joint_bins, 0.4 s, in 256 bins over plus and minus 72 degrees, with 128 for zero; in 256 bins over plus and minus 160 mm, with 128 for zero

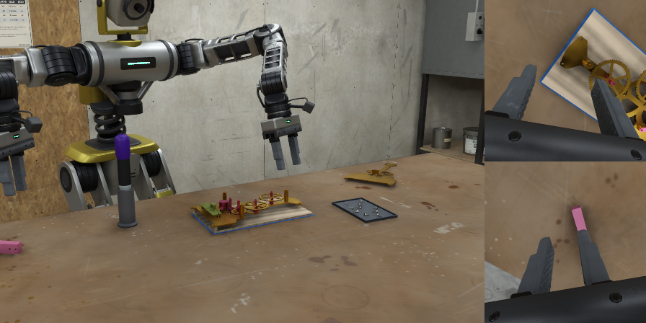R joints 117 93 -119 106 -91 85 -20, 354 -464 137, 6 3 -100, 56 -83 1, 27. L joints 105 27 -122 83 -86 60 62, 560 155 113, 25 2 -97, 11 -99 1, 59. Torso joints 364. Base. Camera 1396 -805 450, -70 67 -25, 69 72 -1

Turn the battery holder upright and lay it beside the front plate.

120 126 123 118 126 120 115 61 128 128 128 128 128 128 128 138 128 128 128 128
